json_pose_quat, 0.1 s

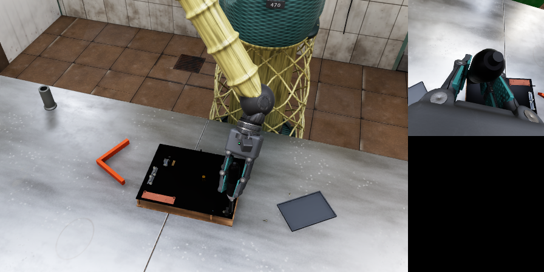R 808 -87 939, 61 -19 -77, -31 -95 -1, 29. Base. Camera 1410 -82 1762, -68 -9 -73, -13 99 0
{"arm": {"position": [0.808, -0.087, 0.939], "rotation": [0.048, 0.927, -0.151, 0.339], "gripper": 0.029}, "base": [0.000, 0.000, 0.000]}

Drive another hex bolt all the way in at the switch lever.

{"arm": {"position": [0.808, -0.087, 0.938], "rotation": [0.047, 0.928, -0.151, 0.339], "gripper": 0.000}}
